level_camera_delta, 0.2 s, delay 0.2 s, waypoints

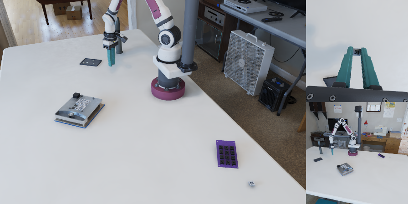R -226 643 1250, -6 100 -1, -49 -4 -87, 16. Camera 721, 0 59 81, 100 0 0

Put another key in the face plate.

R464497401498493504493
